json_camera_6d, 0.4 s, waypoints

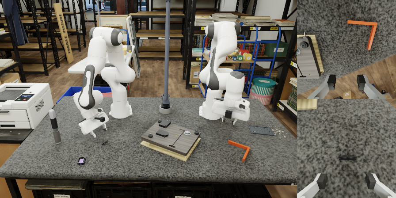R -312 214 1416, 49 87 4, -57 36 -74, 71. L 457 126 1254, 0 90 43, 85 23 -47, 39. Camera 879, 0 -90 -44
{"right": {"position": [-0.312, 0.214, 1.416], "rotation": [0.657, -0.341, -0.672, -0.569, 0.361, -0.739], "gripper": 0.071}, "left": {"position": [0.457, 0.126, 1.254], "rotation": [0.524, -0.368, 0.768, 0.852, 0.225, -0.473], "gripper": 0.039}}

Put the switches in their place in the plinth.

{"right": {"position": [-0.312, 0.220, 1.419], "rotation": [0.658, -0.341, -0.672, -0.569, 0.360, -0.740], "gripper": 0.071}, "left": {"position": [0.457, 0.126, 1.254], "rotation": [0.524, -0.368, 0.768, 0.852, 0.226, -0.472], "gripper": 0.039}}
